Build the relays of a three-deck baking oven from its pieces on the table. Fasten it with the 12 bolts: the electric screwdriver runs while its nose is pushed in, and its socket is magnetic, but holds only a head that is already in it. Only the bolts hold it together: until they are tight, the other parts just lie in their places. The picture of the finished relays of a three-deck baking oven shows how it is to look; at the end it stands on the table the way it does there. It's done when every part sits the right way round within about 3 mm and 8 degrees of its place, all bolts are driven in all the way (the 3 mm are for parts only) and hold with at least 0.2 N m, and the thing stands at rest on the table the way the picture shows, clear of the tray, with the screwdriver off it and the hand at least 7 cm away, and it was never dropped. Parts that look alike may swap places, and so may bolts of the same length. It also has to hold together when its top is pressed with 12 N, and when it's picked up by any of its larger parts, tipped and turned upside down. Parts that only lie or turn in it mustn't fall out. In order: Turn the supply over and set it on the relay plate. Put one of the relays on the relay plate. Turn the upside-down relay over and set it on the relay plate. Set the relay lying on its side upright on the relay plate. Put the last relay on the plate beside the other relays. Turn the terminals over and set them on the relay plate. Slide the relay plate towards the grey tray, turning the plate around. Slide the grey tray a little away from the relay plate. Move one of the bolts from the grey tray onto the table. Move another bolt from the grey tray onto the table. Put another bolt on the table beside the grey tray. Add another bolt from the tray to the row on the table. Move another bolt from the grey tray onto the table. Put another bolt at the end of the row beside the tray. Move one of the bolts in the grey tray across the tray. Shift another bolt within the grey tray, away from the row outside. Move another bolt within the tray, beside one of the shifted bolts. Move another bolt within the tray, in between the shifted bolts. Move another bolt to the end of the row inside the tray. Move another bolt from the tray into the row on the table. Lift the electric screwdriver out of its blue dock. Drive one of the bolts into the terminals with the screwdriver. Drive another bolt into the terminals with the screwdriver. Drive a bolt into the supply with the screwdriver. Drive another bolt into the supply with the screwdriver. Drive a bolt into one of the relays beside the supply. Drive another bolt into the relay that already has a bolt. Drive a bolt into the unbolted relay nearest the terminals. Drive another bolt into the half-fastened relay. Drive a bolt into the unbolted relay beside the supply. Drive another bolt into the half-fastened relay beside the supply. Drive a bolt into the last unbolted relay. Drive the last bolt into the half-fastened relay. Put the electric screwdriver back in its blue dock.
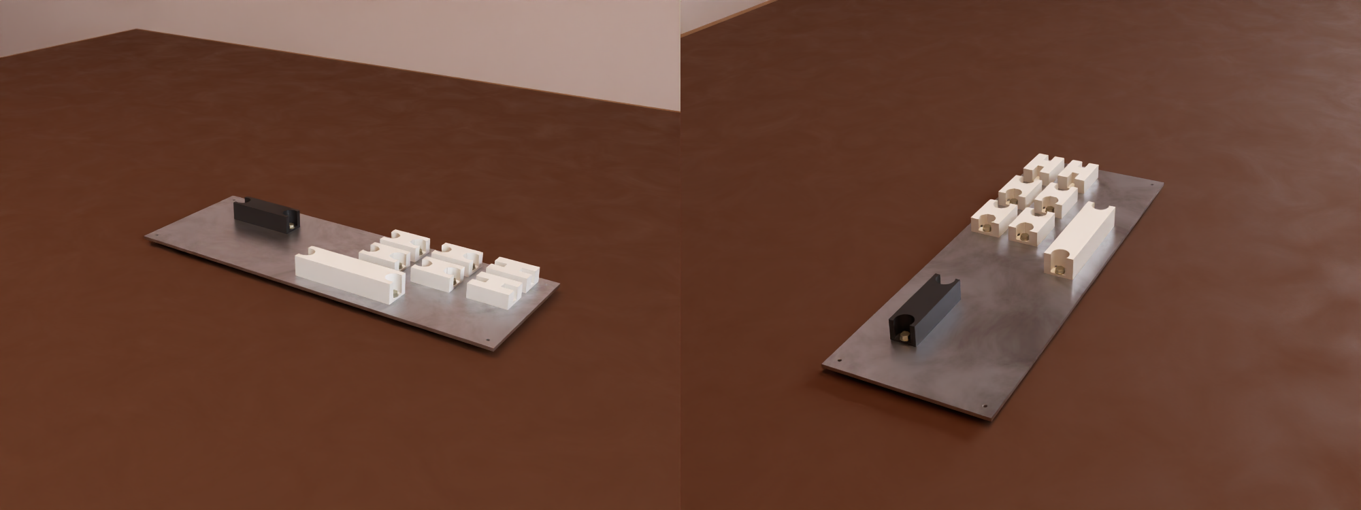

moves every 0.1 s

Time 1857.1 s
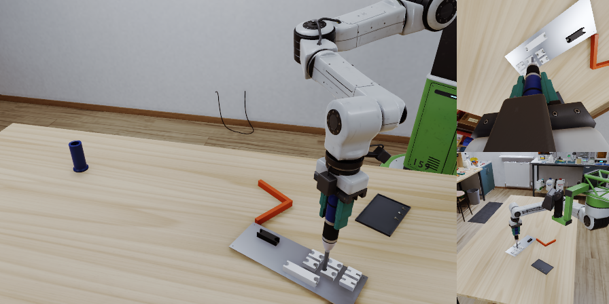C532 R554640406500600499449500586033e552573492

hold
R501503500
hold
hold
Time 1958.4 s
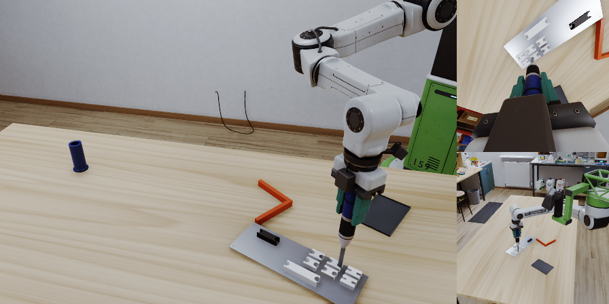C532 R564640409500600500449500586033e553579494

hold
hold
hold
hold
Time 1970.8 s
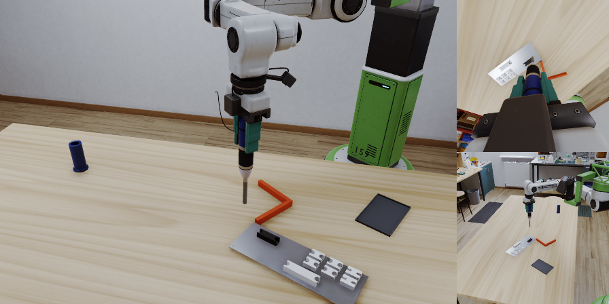C532 R506611434499600500449500586033e497555518

B529435500
B530435500
B530435501
B529436501
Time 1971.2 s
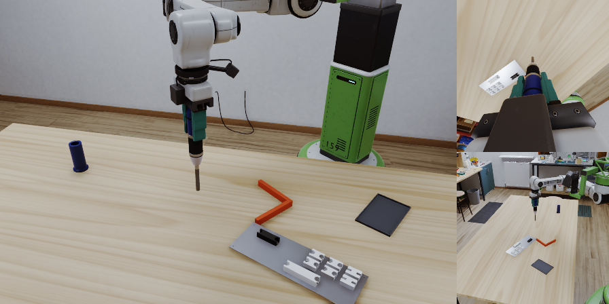C532 R478611447499600500449500586033e468555531

B528437500
B527439500
B526442500
B525445500
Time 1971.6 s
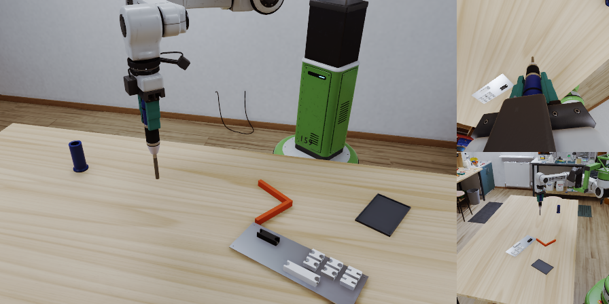C532 R451611459499600500449500586033e441555543

B524449500
B521453500
B519458500
B517463500
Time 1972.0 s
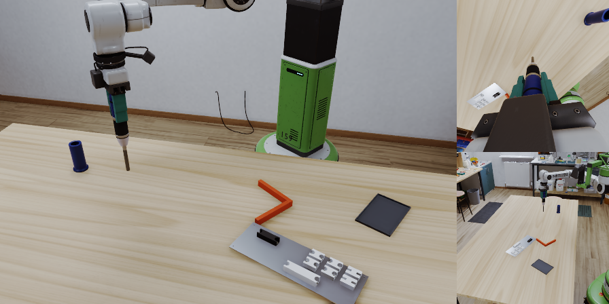C532 R431611468499600500449500586033e420555552

B514469500
B511475500
B509481500
B506487500
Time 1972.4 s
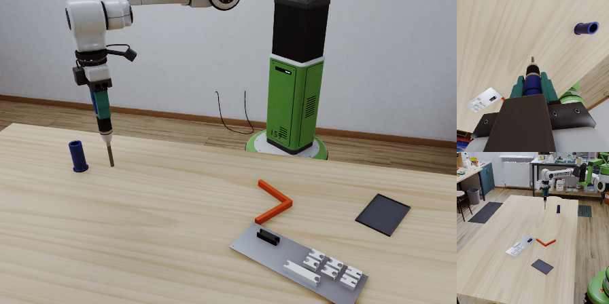C532 R421611472499600500449500586033e408555557

B503493500
hold
hold
hold
hold
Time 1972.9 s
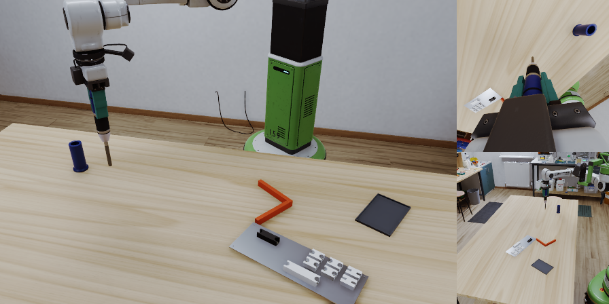C532 R420611473499600500449500586033e406555558

hold
hold
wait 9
R499498502
R495496505
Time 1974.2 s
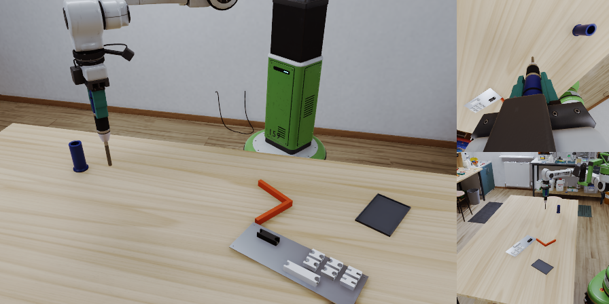C532 R419611473499600500449500586033e406555558

R490494511
R483493518
R476492526
R470492534e489495536
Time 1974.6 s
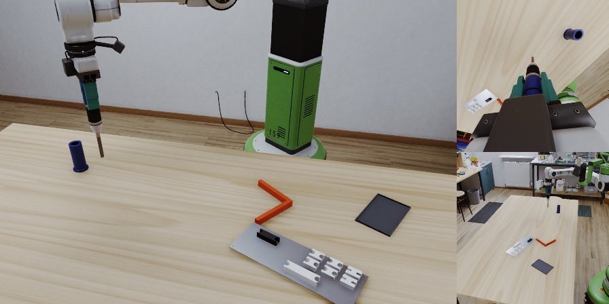C532 R411608482499600499449500586033e404555566

R466493539
R463496539
R463499538e493500538
R462502538
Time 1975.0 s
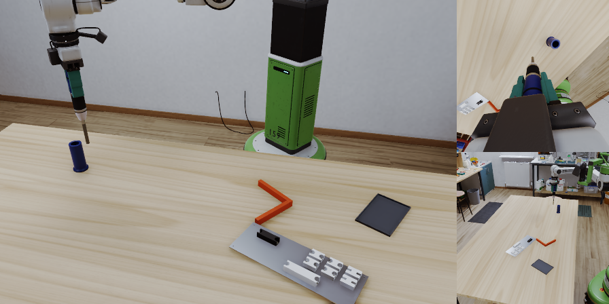C532 R396607498499600500449500586033e400554583

R463505537
R467511535e498507531
R472511530
R480512524
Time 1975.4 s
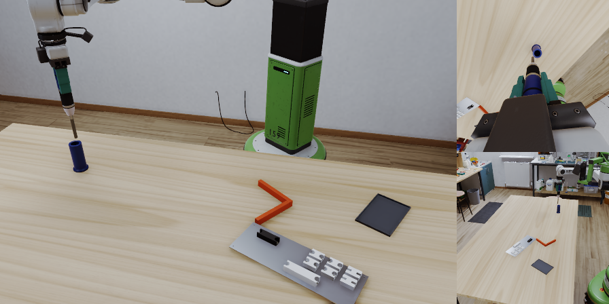C532 R383612512499600500449500586033e399557596

R487512516
R493507508500500500500
R498504502
R500501500
